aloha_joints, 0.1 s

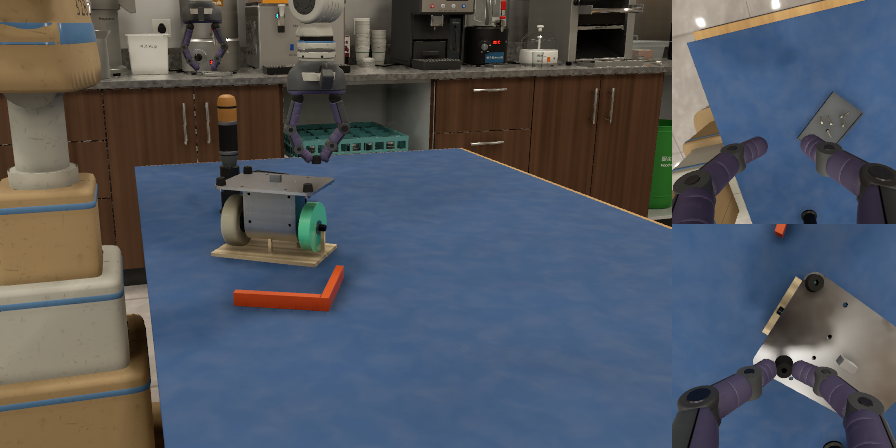R joints 103 35 -117 77 -73 14 -43, 454 -347 927, -1 0 -100, -100 9 1, 10, tips 0 -14 146, 0 13 147. L joints 130 48 -125 113 -76 21 -40, 360 349 1030, 1 0 -100, 98 -17 1, 26, tips 0 22 146, 0 -21 147. Torso joints 531. Base. Camera 158 -1474 1139, 27 92 -27, 96 -28 0
[2.272, 0.836, -2.178, 1.979, -1.333, 0.367, -0.694, 0.21, 0.000, 0.022, 0.146, 0.000, -0.021, 0.147, 1.795, 0.618, -2.044, 1.345, -1.268, 0.248, -0.753, 0.08, 0.000, -0.014, 0.146, 0.000, 0.013, 0.147, 0.531, 0.000, 0.000, 0.000]

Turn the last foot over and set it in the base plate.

[2.273, 0.837, -2.178, 1.983, -1.333, 0.366, -0.689, 0.21, 0.000, 0.022, 0.146, 0.000, -0.021, 0.147, 1.751, 0.532, -2.058, 1.208, -1.238, 0.270, -0.789, 0.00, 0.000, -0.010, 0.145, 0.000, 0.008, 0.145, 0.531, 0.000, 0.000, 0.000]
